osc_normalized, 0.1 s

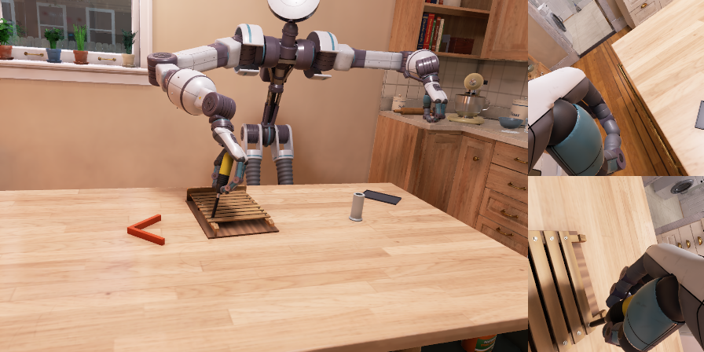R 860 -452 137, 18 -41 -90, 79 60 -12, 21, tips 23 39 152, 33 79 154, 9 81 154. L 599 481 305, 0 0 -100, -100 0 0, 0, tips 24 -50 133, 28 -64 135, 9 -54 88. Base. Camera 2050 -702 539, -91 30 -29, 29 96 8

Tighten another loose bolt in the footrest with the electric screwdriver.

[0.003, 0.000, 0.029, 0.022, 0.005, -0.040, 0.90, 0.000, 0.000, 0.000, 0.000, 0.000, 0.000, 0.000, 0.000, 0.000, 0.000, 0.000, 0.000, 0.000, 0.000, 0.000, 1.00, 0.000, 0.000, 0.000, 0.000, 0.000, 0.000, 0.000, 0.000, 0.000, 0.000, 0.000, 0.000]
